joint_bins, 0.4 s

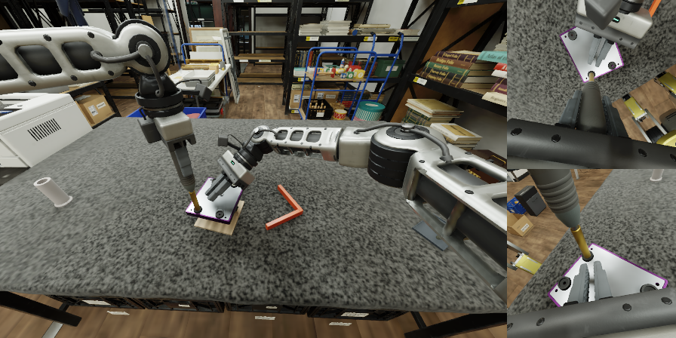R joints 85 9 -104 60 -29 64 -90, 451 104 113, -40 71 -58, 87 49 0, 9. L joints 111 38 -96 103 -73 93 10, 422 140 239, 1 0 -100, -81 -58 0, 32. Torso joints 347. Base. Camera 124 -3 470, 77 -2 -64, -3 -100 0

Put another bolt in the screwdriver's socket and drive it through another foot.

128 128 128 128 128 128 128 22 128 128 128 128 128 128 128 0 128 128 128 128
